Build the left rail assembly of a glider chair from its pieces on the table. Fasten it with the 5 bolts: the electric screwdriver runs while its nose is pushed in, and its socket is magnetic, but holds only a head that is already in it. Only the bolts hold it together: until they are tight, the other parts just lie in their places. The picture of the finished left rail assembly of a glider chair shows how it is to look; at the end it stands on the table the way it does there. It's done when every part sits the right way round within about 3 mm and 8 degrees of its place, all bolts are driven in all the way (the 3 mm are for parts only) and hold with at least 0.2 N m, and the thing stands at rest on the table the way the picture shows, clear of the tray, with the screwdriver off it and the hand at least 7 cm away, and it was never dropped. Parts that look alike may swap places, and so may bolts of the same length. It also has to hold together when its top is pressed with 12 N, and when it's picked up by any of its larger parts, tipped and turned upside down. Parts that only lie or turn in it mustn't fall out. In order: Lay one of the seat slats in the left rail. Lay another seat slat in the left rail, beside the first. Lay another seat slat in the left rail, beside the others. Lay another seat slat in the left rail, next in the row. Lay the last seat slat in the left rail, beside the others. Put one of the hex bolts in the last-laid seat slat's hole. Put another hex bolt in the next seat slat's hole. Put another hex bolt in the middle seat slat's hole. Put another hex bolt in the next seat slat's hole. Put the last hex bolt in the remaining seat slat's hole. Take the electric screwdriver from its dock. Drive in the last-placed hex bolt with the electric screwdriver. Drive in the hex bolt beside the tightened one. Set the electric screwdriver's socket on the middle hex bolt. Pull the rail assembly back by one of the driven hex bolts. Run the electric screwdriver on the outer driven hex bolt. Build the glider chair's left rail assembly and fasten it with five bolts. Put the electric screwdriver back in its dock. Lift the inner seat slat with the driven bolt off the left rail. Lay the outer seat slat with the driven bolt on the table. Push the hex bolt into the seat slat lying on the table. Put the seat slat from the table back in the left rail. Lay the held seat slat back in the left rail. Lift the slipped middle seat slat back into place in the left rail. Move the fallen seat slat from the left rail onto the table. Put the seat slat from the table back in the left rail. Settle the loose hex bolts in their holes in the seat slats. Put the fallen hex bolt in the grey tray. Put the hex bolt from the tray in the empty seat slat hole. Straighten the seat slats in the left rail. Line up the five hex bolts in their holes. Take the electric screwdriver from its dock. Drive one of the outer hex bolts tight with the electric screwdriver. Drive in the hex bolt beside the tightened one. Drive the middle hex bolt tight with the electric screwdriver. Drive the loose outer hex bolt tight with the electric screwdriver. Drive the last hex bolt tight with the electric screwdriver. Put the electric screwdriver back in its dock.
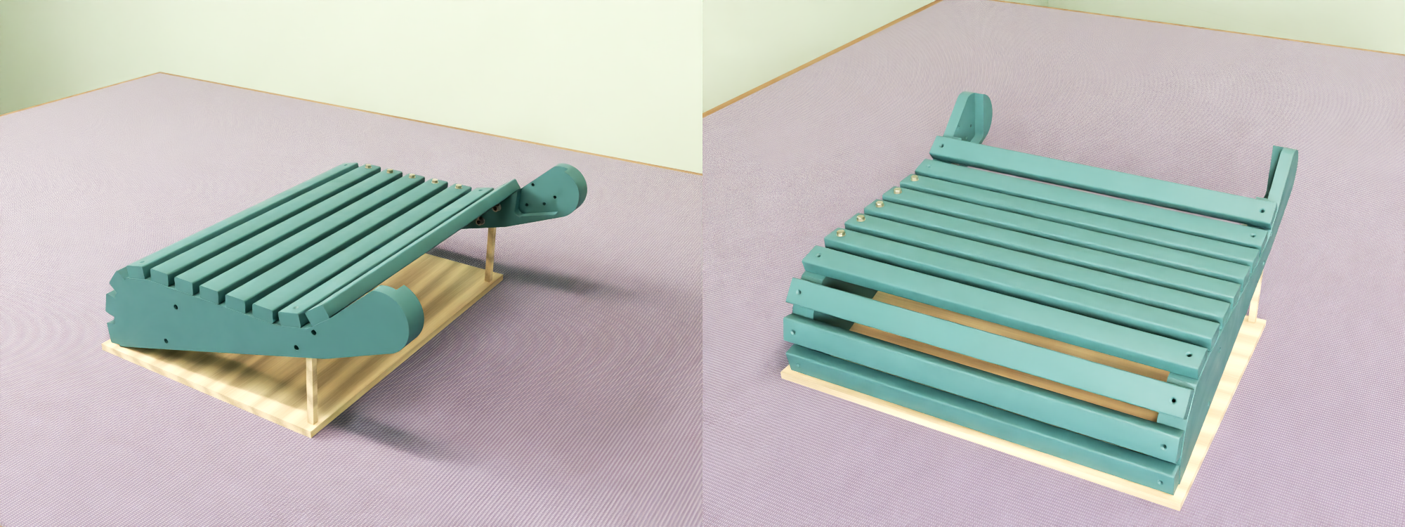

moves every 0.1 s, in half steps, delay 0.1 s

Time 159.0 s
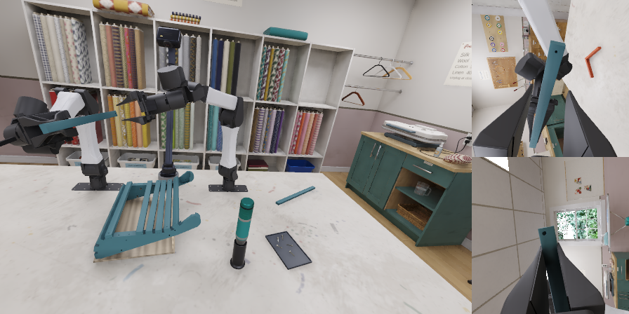C522 R403534364591468475531595491018 L407537422407526475530594486044

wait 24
L496492501
L481496494497500503500
L464500489
L450506485497498503500
L442510479
L440510478
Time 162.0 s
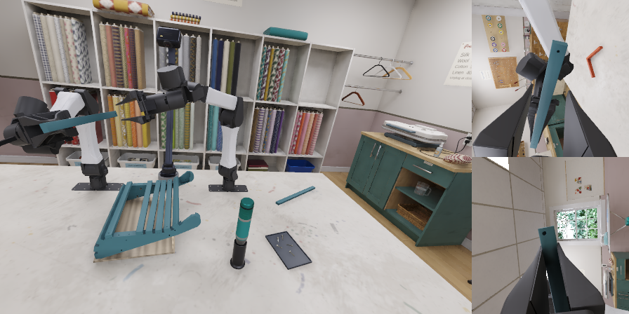C522 R403534364591467476531595491018 L405537423407526475530594486044

L452504478
L464492481
hold
hold
hold
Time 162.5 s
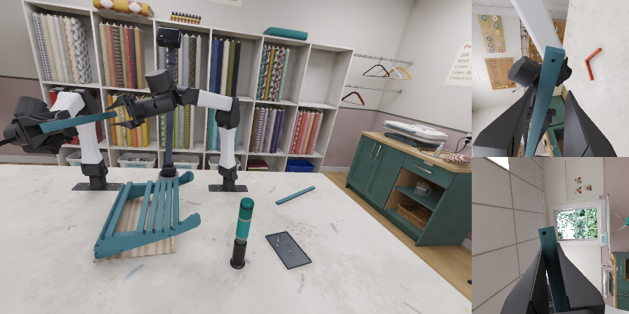C522 R403534364591467476531595491018 L398540420407527475531594487044

hold
hold
L490490493499498504460
L490490493499498504460
L490490493499498504460
L490490493499498504478
